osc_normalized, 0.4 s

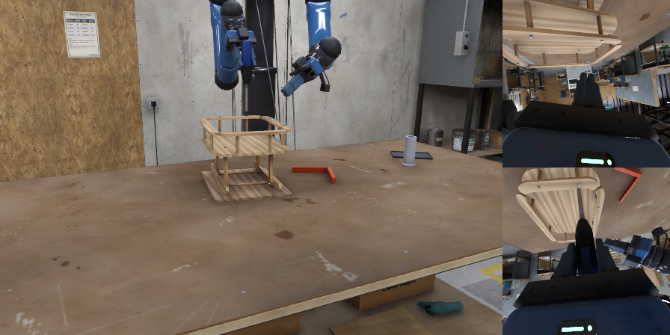R 577 -228 360, 61 9 -79, -15 99 0, 36. L 729 -137 287, 35 -75 -56, 93 23 28, 2. Base. Camera 1982 -562 406, -94 23 -26, 24 97 0

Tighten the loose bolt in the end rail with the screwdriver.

[-0.002, 0.007, -0.023, 0.000, 0.000, 0.000, 0.99, 0.000, 0.000, 0.000, 0.000, 0.000, 0.000, 1.00, 0.000, 0.000, 0.000]
